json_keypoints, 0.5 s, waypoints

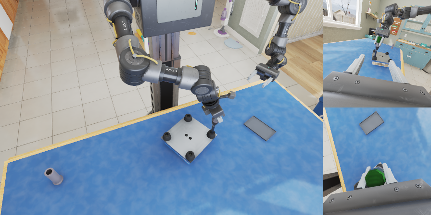R 520 54 212, 2 43 -90, 100 -4 0, 33. L 396 336 241, 42 -90 -6, -91 -42 0, 70. Base. Camera 981 -349 929, -63 18 -75, 31 95 -2
{"right": {"points": [517.6, 2.9, 320.5, 493.3, 54.9, 211.9, 545.8, 52.9, 211.9]}, "left": {"points": [344.9, 444.2, 248.1, 355.2, 316.8, 241.3, 436.2, 354.8, 241.1]}, "base": [0.0, 0.0, 0.000]}

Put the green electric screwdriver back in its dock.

{"right": {"points": [516.9, -16.2, 367.2, 508.8, 35.0, 258.5, 528.8, 34.3, 258.5]}, "left": {"points": [345.5, 444.4, 248.4, 355.3, 316.9, 241.2, 436.6, 354.6, 241.1]}, "base": [0.0, 0.0, 0.001]}
